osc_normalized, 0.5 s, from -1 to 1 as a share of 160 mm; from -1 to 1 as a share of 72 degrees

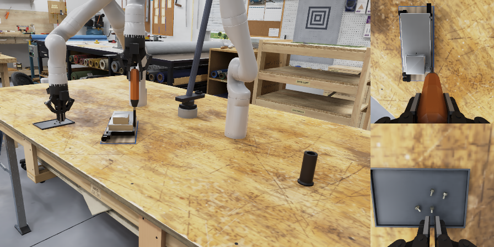R 543 -265 802, 0 -1 -100, -100 0 0, 6. L 401 69 1017, 0 -1 -100, -75 67 -1, 32. Camera 1137 976 1203, -72 -62 -31, -67 74 5

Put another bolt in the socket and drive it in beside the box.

[0.000, 0.000, 0.000, 0.000, 0.000, 0.000, 0.83, 0.015, -0.002, -0.041, 0.000, 0.000, 0.000, 0.99]
